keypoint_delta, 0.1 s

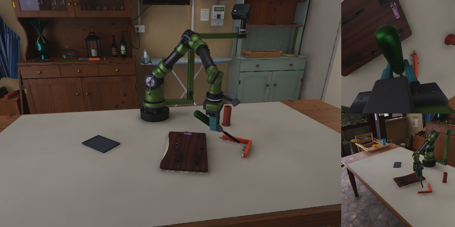R 189 405 904, 8 99 14, 43 -17 89, 32. Camera 507, 0 36 93, 100 0 0

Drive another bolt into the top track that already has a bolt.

R507510517501497505499502484
